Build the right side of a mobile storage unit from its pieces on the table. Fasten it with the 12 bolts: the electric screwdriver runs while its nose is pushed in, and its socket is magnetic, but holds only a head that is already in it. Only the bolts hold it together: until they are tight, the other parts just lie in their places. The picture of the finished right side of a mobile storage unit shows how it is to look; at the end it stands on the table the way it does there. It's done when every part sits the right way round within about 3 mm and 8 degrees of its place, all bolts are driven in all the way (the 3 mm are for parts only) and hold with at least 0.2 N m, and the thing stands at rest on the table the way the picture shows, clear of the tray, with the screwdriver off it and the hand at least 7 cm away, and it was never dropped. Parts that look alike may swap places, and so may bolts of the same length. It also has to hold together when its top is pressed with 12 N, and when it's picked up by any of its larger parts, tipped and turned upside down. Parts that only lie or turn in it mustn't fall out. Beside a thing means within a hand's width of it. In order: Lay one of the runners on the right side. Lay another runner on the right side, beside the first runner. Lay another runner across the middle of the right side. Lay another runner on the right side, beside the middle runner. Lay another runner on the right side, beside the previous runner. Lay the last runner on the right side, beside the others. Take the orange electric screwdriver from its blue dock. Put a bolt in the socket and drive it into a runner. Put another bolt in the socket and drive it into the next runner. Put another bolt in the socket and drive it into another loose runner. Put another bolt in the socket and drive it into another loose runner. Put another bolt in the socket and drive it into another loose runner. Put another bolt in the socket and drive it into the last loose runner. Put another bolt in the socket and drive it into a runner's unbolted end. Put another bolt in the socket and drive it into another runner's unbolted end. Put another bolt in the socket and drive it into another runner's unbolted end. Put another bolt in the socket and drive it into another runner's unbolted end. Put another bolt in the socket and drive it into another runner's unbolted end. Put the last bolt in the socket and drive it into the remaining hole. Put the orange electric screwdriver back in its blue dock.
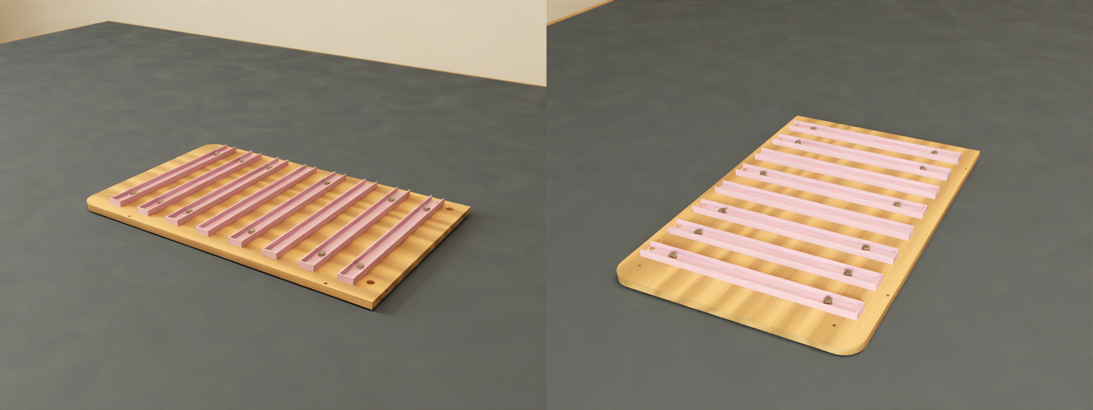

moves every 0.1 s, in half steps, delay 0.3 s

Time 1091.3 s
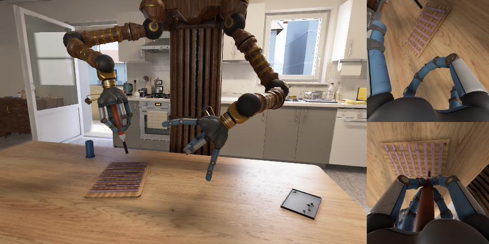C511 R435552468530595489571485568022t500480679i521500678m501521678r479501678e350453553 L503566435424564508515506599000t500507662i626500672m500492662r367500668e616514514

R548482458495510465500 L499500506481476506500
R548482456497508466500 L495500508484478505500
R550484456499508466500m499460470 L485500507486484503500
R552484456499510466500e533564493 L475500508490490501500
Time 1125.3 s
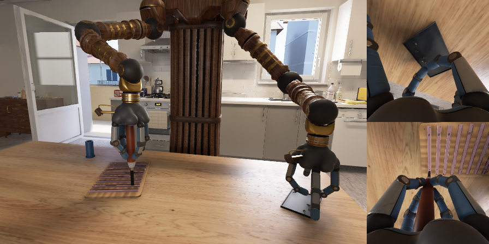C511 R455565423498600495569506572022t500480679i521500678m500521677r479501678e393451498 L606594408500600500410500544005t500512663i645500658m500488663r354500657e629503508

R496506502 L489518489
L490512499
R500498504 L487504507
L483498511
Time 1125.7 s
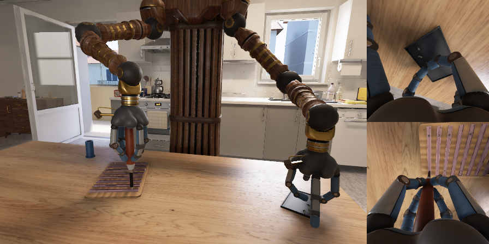C511 R454567423498600495569505572022t500480679i521500678m500521677r479501678e393453498 L604599404500600501410500544005t500512663i645500658m500488663r354500657e625502503

R498498502 L483496511
L483494511
L491482507
R500496500 L503466506e512490497
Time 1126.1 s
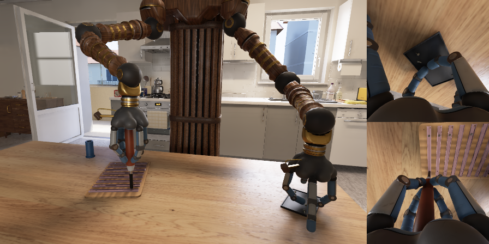C511 R454568423498600495569506572022t500480679i521500678m500521677r479501678e393453498 L601601405500600500410500544005t500512663i645500658m500488663r354500657e624504505

R502496502 L517460518
R501498506 L526462528
R499498508i459501470 L524470528
L514478521
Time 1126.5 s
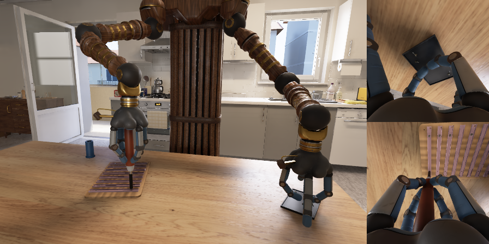C511 R454568422498600495569505572022t500480679i521500678m500521677r479501678e394453498 L601596406500600500410500544005t500512663i645500658m500488663r354500657e627503508

R496498504e507498495 L505488510
R494498501 L502496504
R496498500
R498498498
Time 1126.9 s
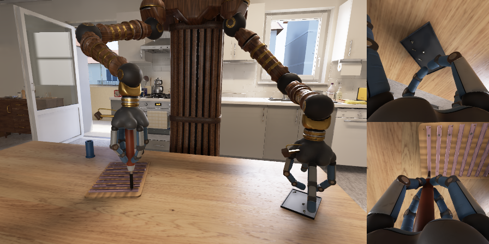C511 R454568423498600494569506572022t500480679i521500678m500521677r479501678e393452498 L605590411500600499410500544005t500512663i645500658m500488663r354500657e631504513

R500496498
R502496500
R504496502
R503498506
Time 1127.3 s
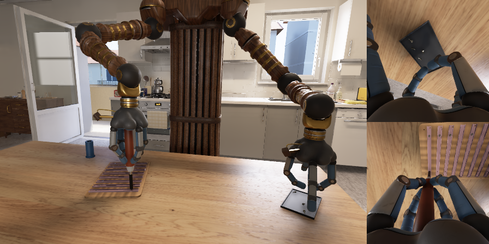C511 R454568422498600495569505572022t500480679i521500678m501521677r479501678e394453498 L606590411500600500410500544005t500512663i645500658m500488663r354500657e631504512

R499498506
R496498504
R494498501
hold
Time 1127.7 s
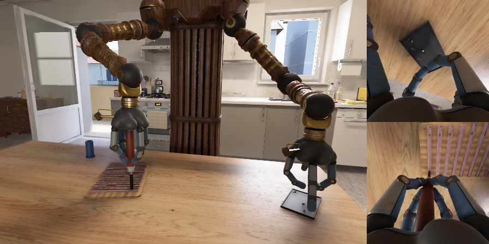C511 R454568423497600495569506572022t500480679i521499678m501521677r479501678e394453498 L606590411500600500410500544005t500512663i645500658m500488663r354500657e631504512

hold
hold
hold
hold
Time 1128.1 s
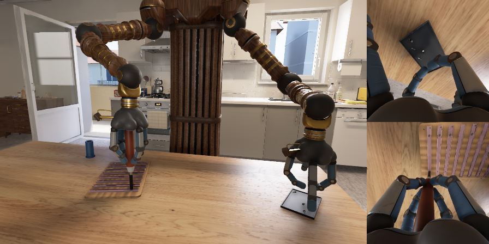C511 R454569423498600495569505572022t500480679i521500678m501521677r479501678e394453498 L606590411500600500410500544005t500512663i645500658m500488663r354500657e631504512

hold
hold
hold
hold
hold
Rm500458467
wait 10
